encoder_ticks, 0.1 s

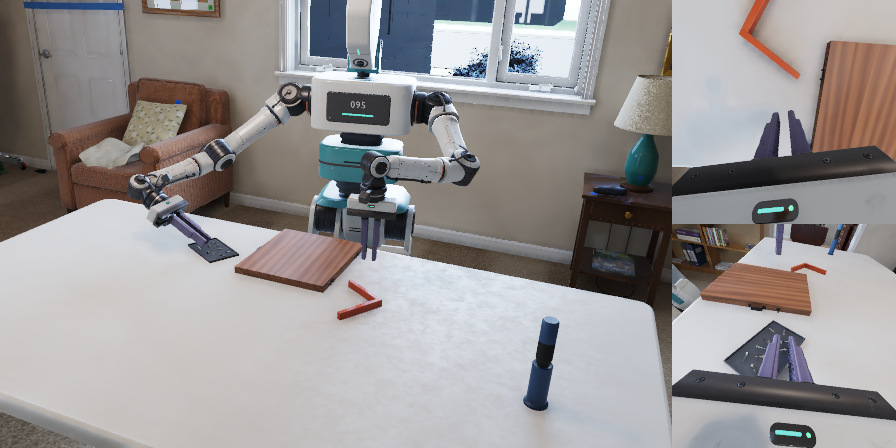R joints 37 42 -4 39 -87 103 -105, 499 -383 44, 15 85 -50, 98 -18 0, 15. L joints 67 21 -66 80 -114 100 53, 523 115 70, 0 -1 -100, 2 -100 1, 16. Torso joints 327. Base. Camera 2025 326 767, -91 -19 -37, -21 98 3
2472,2527,1999,2494,1056,3222,855,15,2807,2292,1302,2957,750,3189,2650,16,327,0,0,2048

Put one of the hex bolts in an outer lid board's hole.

2476,2527,1997,2488,1055,3224,852,15,2807,2292,1302,2957,750,3189,2650,16,327,0,0,2048
